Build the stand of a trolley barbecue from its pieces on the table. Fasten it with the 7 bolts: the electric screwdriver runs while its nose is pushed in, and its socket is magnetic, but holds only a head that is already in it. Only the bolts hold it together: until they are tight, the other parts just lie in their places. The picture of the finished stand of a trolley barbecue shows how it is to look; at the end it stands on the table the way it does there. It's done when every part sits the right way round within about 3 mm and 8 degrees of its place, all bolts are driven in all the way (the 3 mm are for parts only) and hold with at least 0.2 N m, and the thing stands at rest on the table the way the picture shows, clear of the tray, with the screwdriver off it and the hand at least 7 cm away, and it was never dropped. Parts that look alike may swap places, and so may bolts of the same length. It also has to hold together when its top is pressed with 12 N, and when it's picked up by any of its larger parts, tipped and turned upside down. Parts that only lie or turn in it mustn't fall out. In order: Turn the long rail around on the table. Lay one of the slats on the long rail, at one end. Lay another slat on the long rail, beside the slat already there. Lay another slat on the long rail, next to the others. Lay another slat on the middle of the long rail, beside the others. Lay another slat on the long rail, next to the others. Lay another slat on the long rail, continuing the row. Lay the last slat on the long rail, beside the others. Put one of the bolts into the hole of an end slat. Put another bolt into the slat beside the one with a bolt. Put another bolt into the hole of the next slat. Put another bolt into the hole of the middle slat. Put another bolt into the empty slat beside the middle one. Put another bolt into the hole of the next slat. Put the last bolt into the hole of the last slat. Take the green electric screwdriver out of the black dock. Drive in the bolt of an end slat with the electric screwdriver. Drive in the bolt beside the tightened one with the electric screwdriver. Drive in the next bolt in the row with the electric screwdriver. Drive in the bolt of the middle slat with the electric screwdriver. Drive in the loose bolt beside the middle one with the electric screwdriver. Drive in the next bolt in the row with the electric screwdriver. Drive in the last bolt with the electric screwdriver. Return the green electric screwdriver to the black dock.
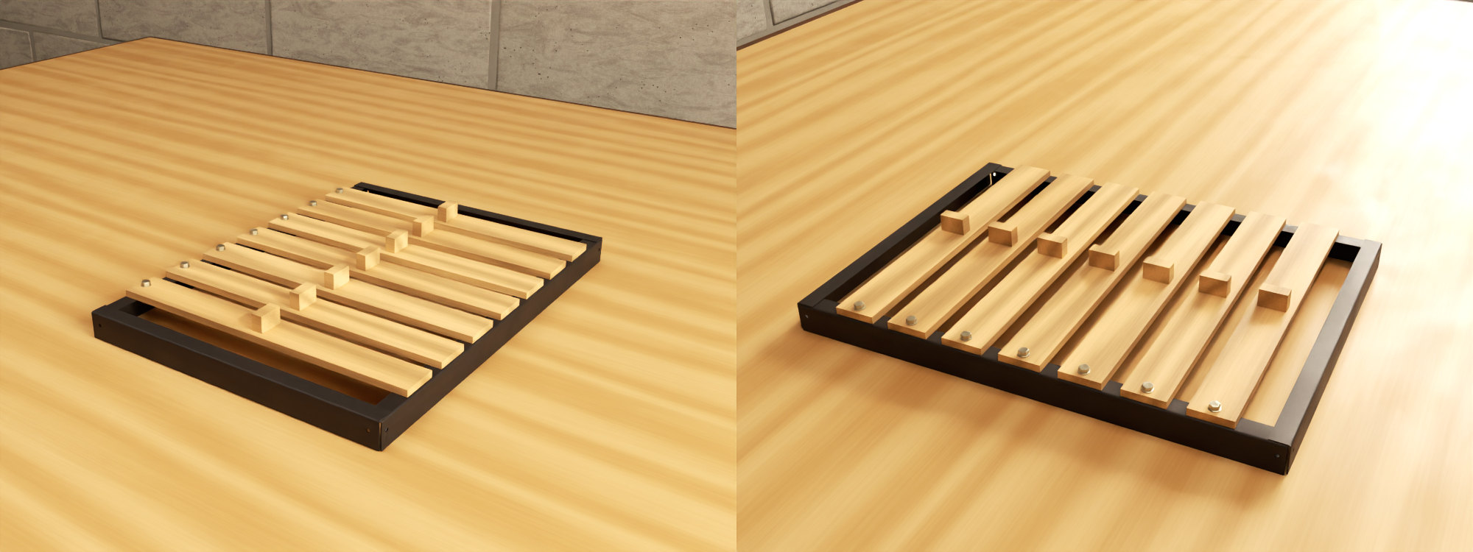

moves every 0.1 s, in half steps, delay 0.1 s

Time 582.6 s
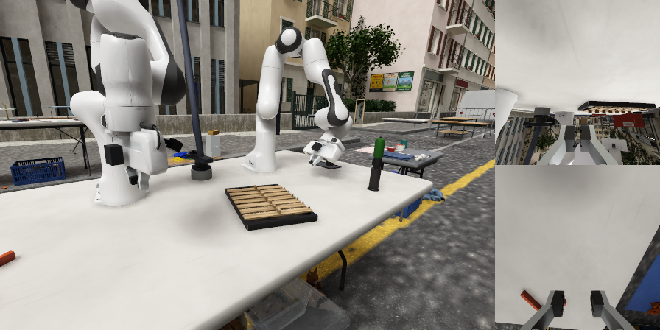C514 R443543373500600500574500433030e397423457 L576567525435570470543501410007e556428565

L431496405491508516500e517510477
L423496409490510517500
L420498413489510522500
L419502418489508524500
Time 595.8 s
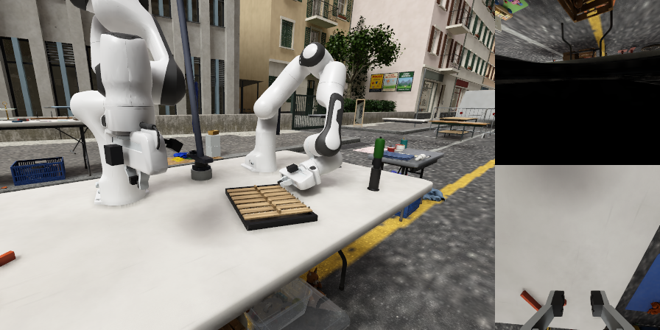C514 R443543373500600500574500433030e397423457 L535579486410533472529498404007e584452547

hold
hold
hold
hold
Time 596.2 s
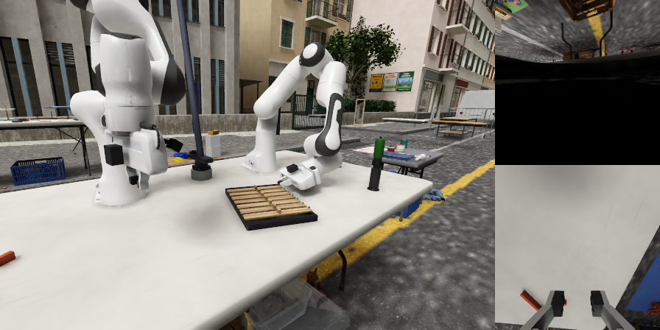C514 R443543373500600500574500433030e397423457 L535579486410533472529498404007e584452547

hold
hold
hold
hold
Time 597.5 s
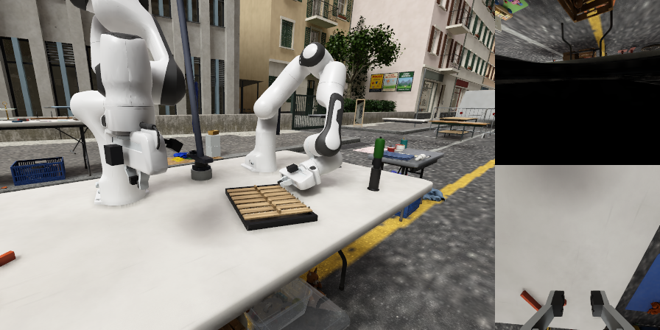C514 R443543373500600500574500433030e397423457 L535579486410533472529498404007e584452547

hold
hold
hold
hold
hold
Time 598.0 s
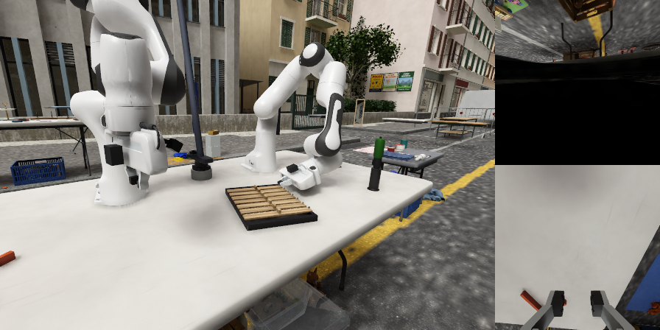C514 R443543373500600500574500433030e397423457 L535579486410533472529498404007e584452547

hold
hold
hold
hold
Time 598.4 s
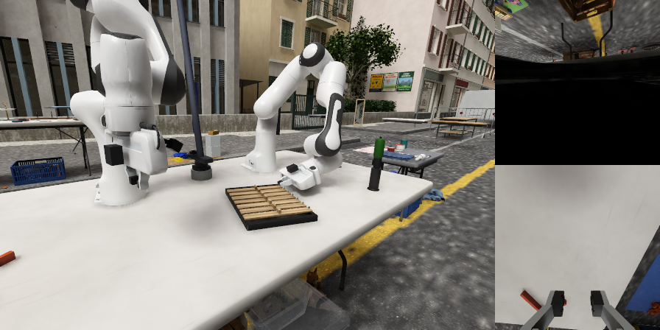C514 R443543373500600500574500433030e397423457 L535579486410533472529498404007e584452547

hold
hold
hold
hold
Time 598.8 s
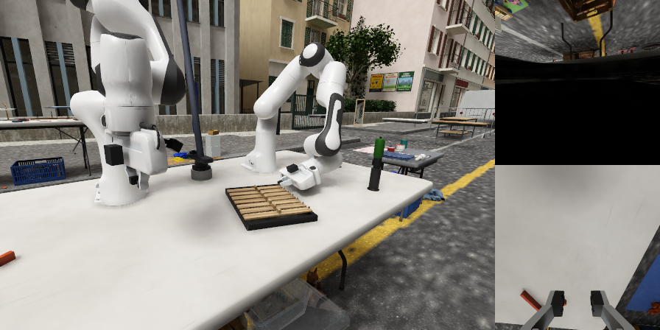C514 R443543373500600500574500433030e397423457 L535579486410533472529498404007e584452547

hold
hold
hold
hold
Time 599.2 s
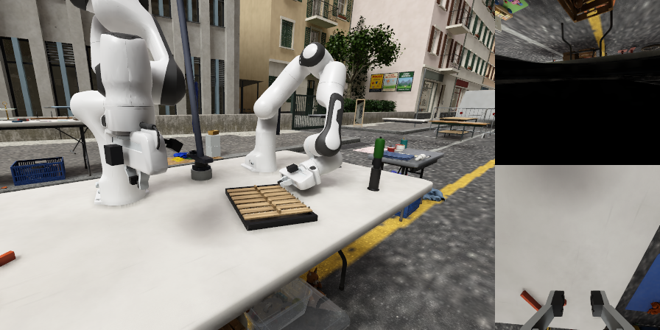C514 R443543373500600500574500433030e397423457 L535579486410533472529498404007e584452547

hold
hold
hold
hold
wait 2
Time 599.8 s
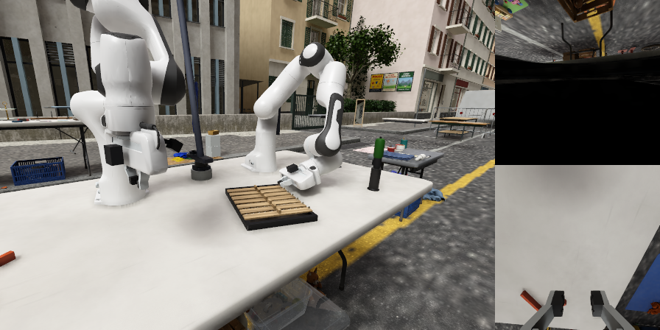C514 R443543373500600500574500433030e397423457 L535579486410533472529498404007e584452547

hold
hold
hold
hold
hold
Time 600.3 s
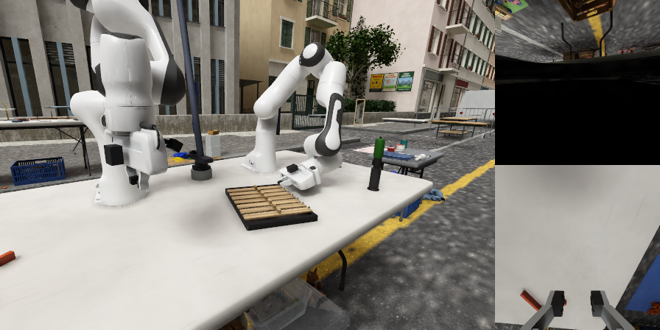C514 R443543373500600500574500433030e397423457 L535579486410533472529498404007e584452547

hold
hold
hold
hold
hold
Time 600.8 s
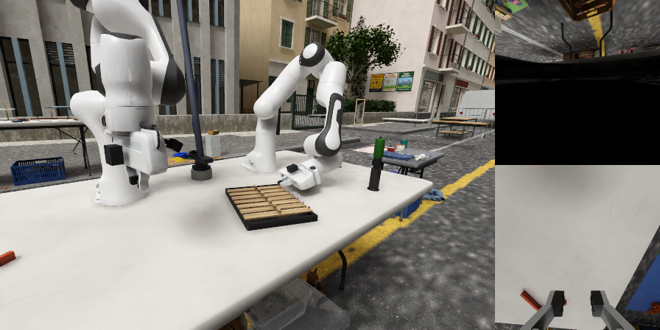C514 R443543373500600500574500433030e397423457 L535579486410533472529498404007e584452547

hold
hold
hold
hold
hold
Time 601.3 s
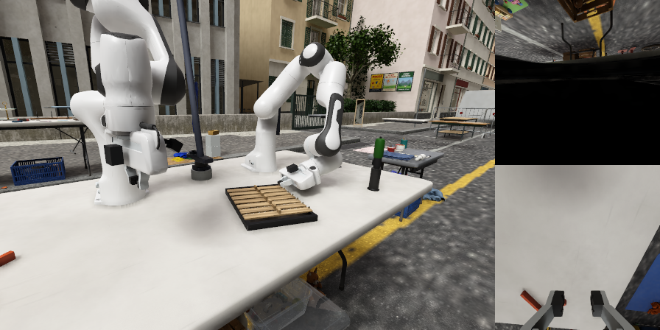C514 R443543373500600500574500433030e397423457 L535579486410533472529498404007e584452547

hold
hold
hold
hold
hold
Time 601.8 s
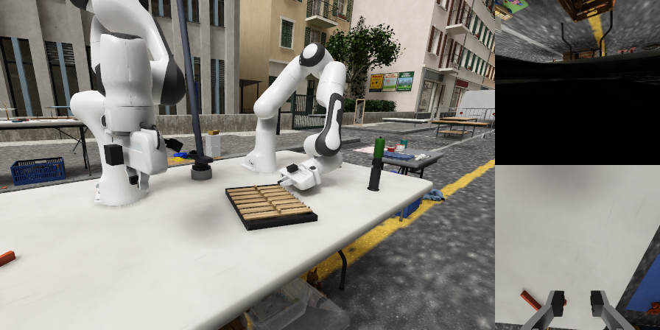C514 R443543373500600500574500433030e397423457 L535579486410533472529498404007e584452547

hold
hold
hold
hold
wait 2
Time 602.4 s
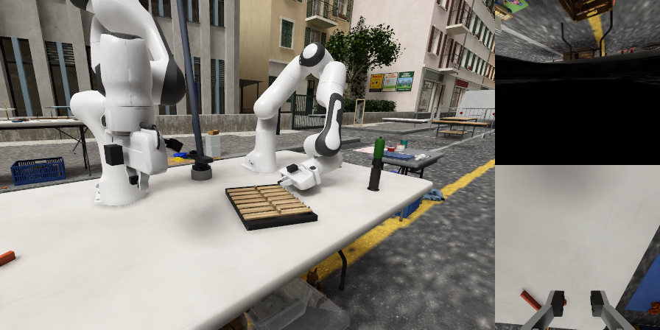C514 R443543373500600500574500433030e397423457 L535579486410533472529498404007e584452547

hold
hold
hold
hold
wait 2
